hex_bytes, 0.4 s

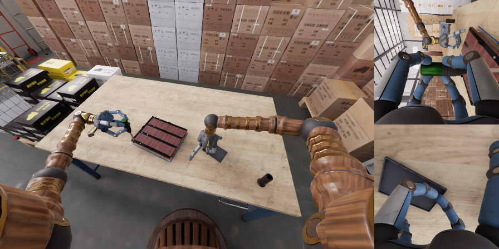R 131 818 464, 0 100 0, -59 0 81, 0, tips 0 -10 163, 136 0 166, 0 10 163, -138 0 164. L -365 613 509, 98 1 -17, -13 68 -72, 38, tips 0 31 176, 30 2 177, -1 -28 176, -28 -2 176. Base. Head 0 50. Camera 836, 0 77 64, 100 0 0

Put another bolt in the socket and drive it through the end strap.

8037FE7A1800800800FFF800800800800800800800800800800800800800800800800800800E0E800800800800800800800800800800800800800800800800800
